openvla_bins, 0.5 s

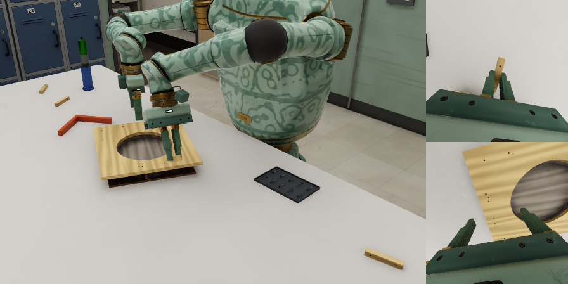R -238 -100 1363, 0 89 45, 30 43 -85, 98. L -96 32 1078, 17 99 1, -91 16 -37, 12. Base. Camera 1402, 0 -89 -46

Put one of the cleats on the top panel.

128 128 128 128 128 128 228 116 125 142 139 59 130 1 128 128 128
